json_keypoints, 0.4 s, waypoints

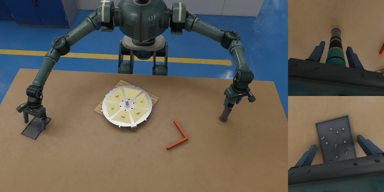R 628 -563 23, 44 -15 -88, -32 -95 0, 110. L 502 509 160, 0 0 -100, 34 -94 0, 58. Base. Camera 1258 98 1173, -60 -4 -80, -7 100 0
{"right": {"points": [574.6, -544.4, 129.0, 648.6, -501.4, 22.7, 606.7, -624.3, 23.2]}, "left": {"points": [501.2, 508.5, 280.1, 515.0, 472.3, 159.9, 488.2, 545.9, 160.2]}, "base": [0.0, 0.0, 0.000]}

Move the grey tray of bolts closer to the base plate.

{"right": {"points": [575.3, -543.1, 121.8, 649.5, -500.3, 15.7, 607.6, -623.2, 16.2]}, "left": {"points": [500.2, 509.5, 277.1, 514.0, 473.2, 156.9, 487.1, 546.9, 157.2]}, "base": [0.0, -0.5, 0.000]}
